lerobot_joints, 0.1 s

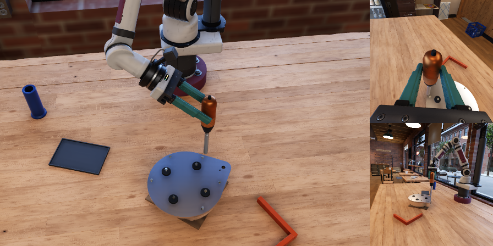R joints 31 19 123 43 83 16, 367 23 240, 37 79 -49, 90 -43 0, 35. Camera 985 -111 954, -64 8 -77, 12 99 0
{"j1.pos": 31.3, "j2.pos": 19.4, "j3.pos": 122.9, "j4.pos": 42.7, "j5.pos": 83.2, "j6.pos": 15.9, "grip.pos": 44}

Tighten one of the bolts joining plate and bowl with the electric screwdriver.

{"j1.pos": 31.9, "j2.pos": 21.3, "j3.pos": 121.3, "j4.pos": 42.3, "j5.pos": 83.6, "j6.pos": 15.3, "grip.pos": 32}
